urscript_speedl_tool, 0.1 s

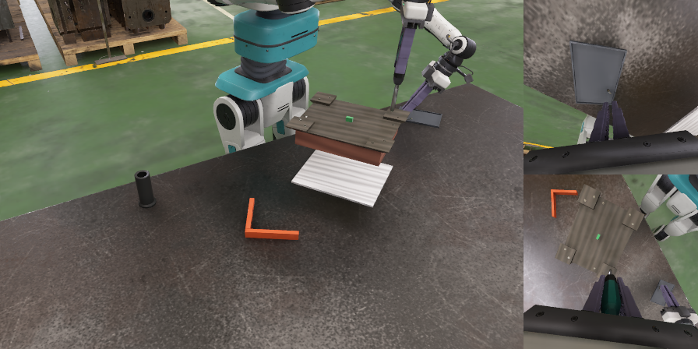R 355 476 1118, -4 100 0, 19 1 98, 27. L 500 758 1410, -50 86 5, -11 -1 -99, 8. Base. Camera 802, 0 59 81, 100 0 0

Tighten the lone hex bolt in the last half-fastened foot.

speedl(in_tool([-0.001, 0.004, 0.012, -0.05, 0.01, 1.17]), a=5) # right
rq_move(255) # right
speedl(in_tool([0.000, 0.000, 0.000, 0.00, 0.00, 0.00]), a=5) # left
rq_move(237) # left
set_base([0.000, 0.000, 0.00])
